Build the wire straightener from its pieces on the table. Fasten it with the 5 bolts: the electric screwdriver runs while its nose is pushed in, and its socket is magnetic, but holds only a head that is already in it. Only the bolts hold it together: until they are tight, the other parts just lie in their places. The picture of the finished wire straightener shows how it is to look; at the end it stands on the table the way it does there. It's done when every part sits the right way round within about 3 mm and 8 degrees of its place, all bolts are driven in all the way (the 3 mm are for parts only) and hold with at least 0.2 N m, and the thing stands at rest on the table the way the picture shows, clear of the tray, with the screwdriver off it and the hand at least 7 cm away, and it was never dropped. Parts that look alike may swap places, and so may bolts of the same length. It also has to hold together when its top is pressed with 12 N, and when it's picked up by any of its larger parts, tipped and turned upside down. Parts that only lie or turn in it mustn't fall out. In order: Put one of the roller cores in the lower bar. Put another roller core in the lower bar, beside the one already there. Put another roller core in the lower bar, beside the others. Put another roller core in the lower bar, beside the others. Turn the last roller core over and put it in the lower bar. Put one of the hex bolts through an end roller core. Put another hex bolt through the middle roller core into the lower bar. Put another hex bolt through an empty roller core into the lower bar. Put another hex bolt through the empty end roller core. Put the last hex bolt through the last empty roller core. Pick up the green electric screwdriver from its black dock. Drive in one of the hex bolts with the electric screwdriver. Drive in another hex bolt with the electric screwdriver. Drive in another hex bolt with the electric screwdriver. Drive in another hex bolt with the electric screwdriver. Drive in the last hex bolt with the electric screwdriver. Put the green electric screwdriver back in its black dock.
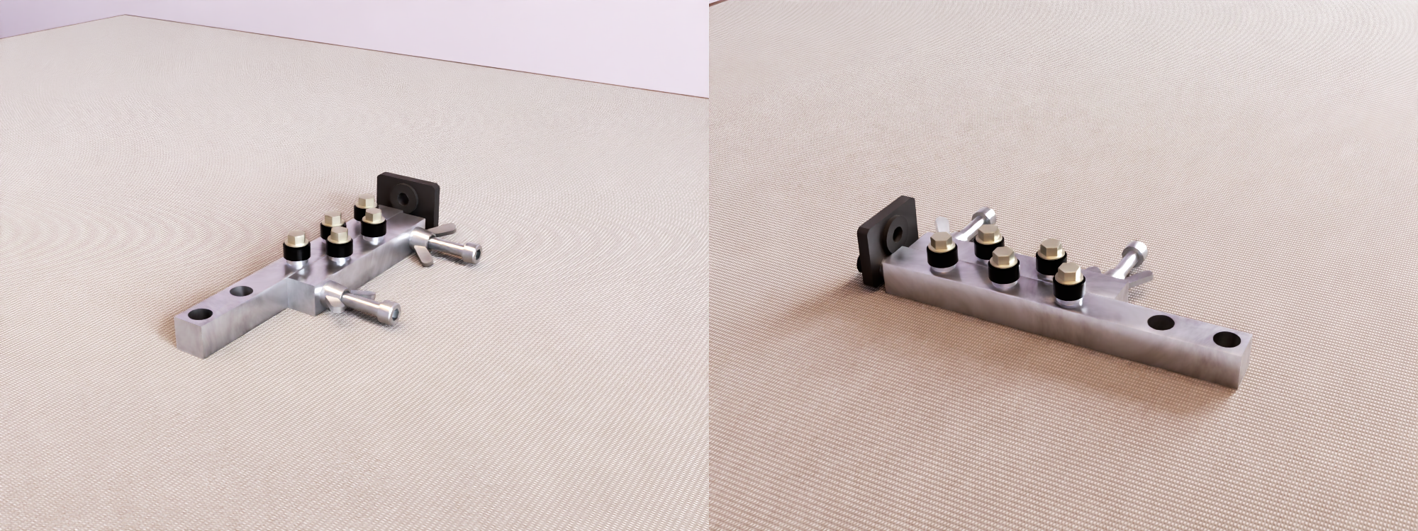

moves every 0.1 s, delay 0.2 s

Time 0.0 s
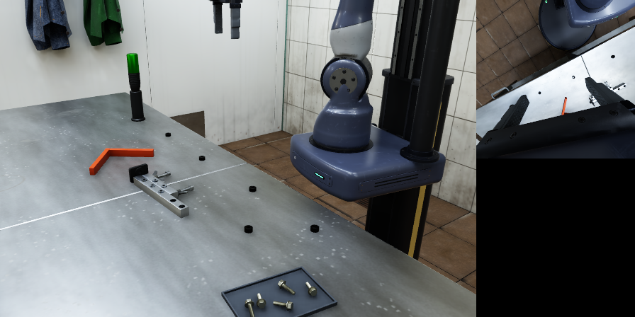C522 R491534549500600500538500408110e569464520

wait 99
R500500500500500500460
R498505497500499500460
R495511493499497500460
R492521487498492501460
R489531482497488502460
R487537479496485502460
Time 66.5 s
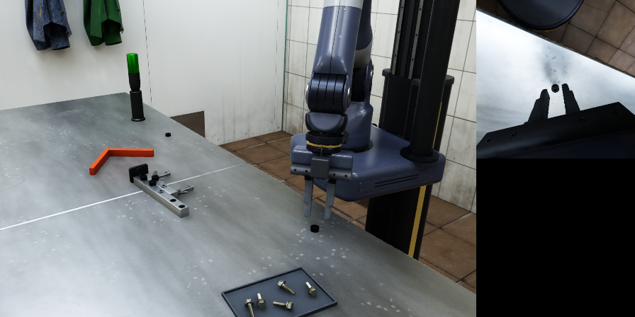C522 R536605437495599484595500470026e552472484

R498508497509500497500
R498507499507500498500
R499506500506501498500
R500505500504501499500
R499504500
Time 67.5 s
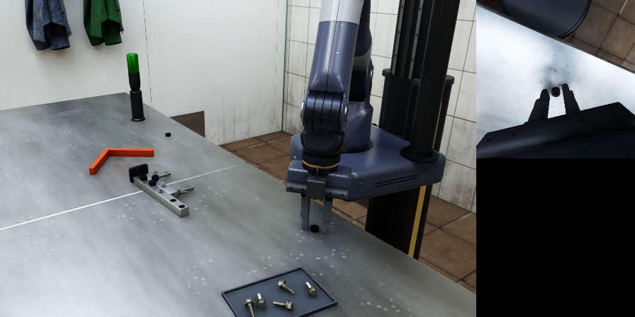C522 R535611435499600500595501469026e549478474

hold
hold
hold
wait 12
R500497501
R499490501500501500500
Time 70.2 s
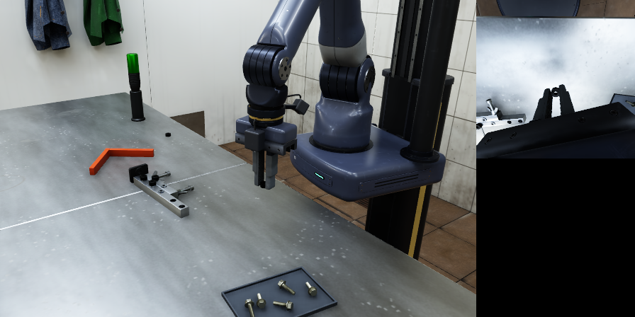C522 R509592448500600499575499434015e544471492

R455497522500522501500
R455499522500522501500
R455501522500521500500
R456502523500520500500
R456504523501519500500
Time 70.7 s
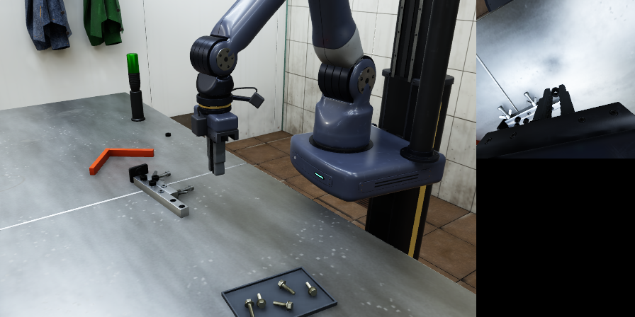C522 R485591459500600500542499409015e534473496

R457507522501517501500
R460510520500515501500
R468513517500512500500
R477514513500508500500
R486513507500505501500
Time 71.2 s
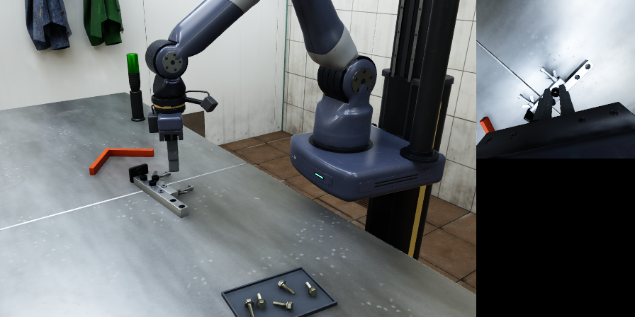C522 R462594470501600500511500401015e520479498

R494510503500503501500
R499505501
hold
hold
hold
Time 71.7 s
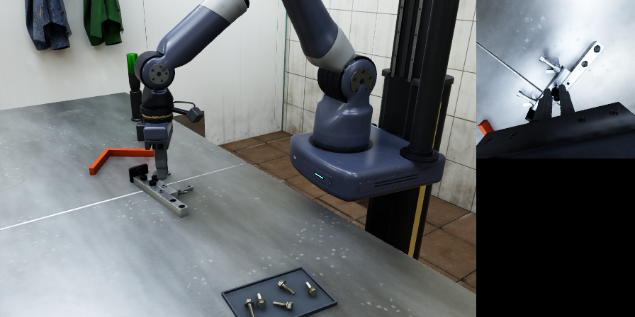C522 R456600473500600500504500400015e513484498

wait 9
R501501501
R501505500
R501509500
R501509500
R501507500
R501505500
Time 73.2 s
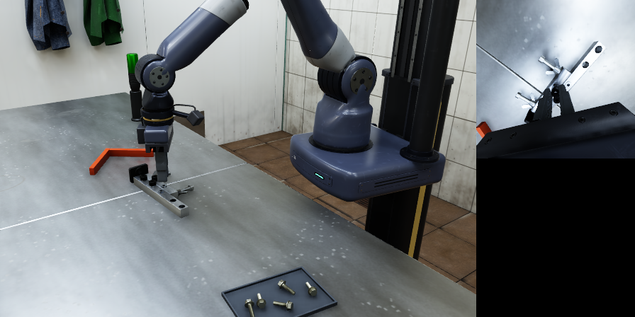C522 R457602473500600500504500400015e512484498

R500504501
R500502501
R501501500
R501500500
R501500501500500500514
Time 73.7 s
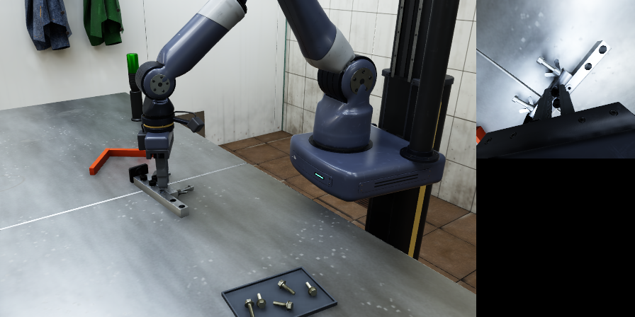C522 R456605473500600500504500400015e511486497

R500500501500500500506
hold
hold
hold
hold
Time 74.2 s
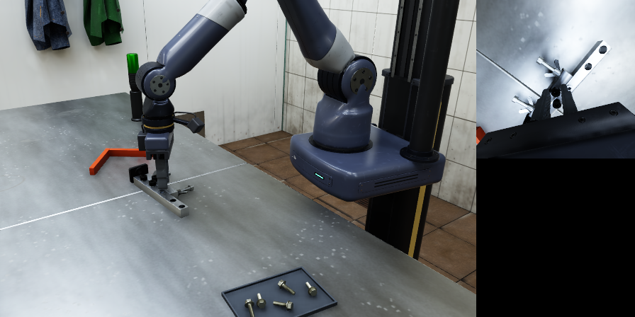C522 R456605473500600500504500400021e511486497

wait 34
R501494501
R501485502500499500505
R500477512499496500500
R497473526499492500500
R496476539499489499500
R495482546498487499500
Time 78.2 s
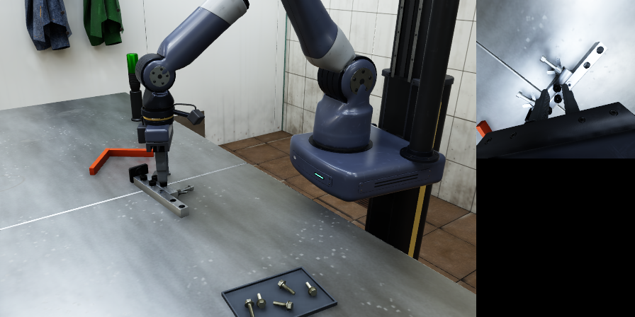C522 R456600475500600500507500400026e513483499

R495487550498485499500
R495491548498484500500
R495493550498483500500
R495495549498482501500
R495497547497481501500
